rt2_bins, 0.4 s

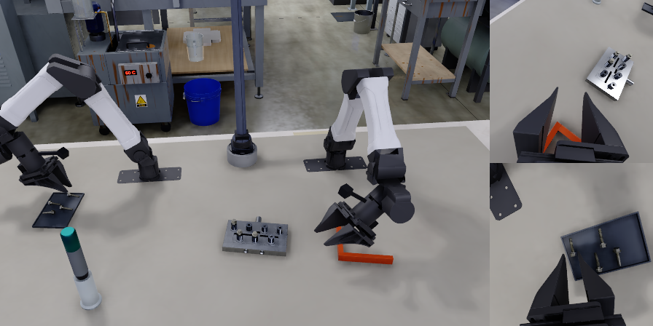R 146 -531 40, 7 36 -93, 97 -25 -2, 23. L 466 160 90, 21 -74 -64, -96 -27 -1, 45. Camera 1211 -80 847, -81 6 -58, 8 100 -1

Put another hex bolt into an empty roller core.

0 129 129 118 130 128 129 178 128 128 128 128 128 128 100
